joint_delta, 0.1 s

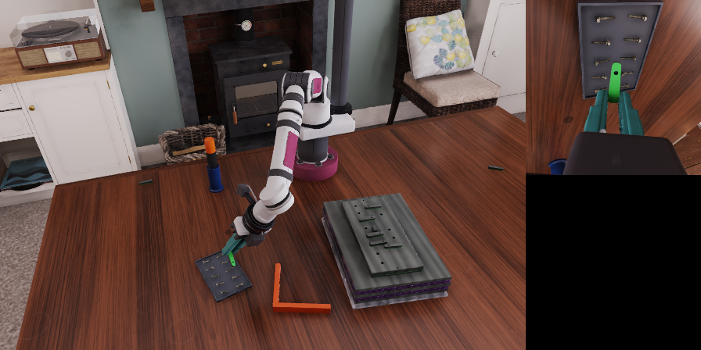R joints 28 60 65 -58 78 -43, 379 -350 837, -33 -43 -84, 25 -90 36, 11. Camera 1127 -416 1604, -79 17 -59, 25 97 -5

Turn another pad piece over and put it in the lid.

R457509508459493394498
